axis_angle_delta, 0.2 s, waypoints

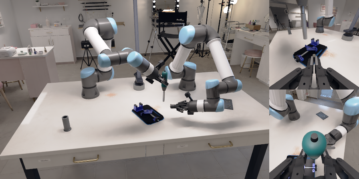R 508 84 276, -32 67 -67, 90 43 0, 35. L 513 163 98, -49 -84 -23, -86 50 1, 3. Camera 1625 -211 785, -89 9 -44, 12 99 -3

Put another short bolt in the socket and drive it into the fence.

right position: -0.2 1.2 -0.6; rotation: 0.87 -0.14 -0.47 0.4; gripper: 2.5
left position: -0.1 -2.1 -0.2; rotation: -0.87 0.49 0.01 2.3; gripper: 0.0
